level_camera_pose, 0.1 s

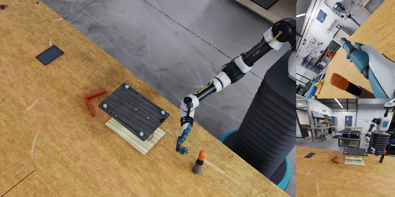R 291 1516 795, 54 -1 -84, -84 0 -54, 0, tips 64 96 80, 23 81 105, 5 84 111, -13 78 106, -32 69 91. Base. Camera 1703, 4 81 58, 100 -5 0
R573879449554499416416500446000t500500500i500500500m500500500r500500500l500500500 B500500500

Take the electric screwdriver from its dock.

R574879446m499500500
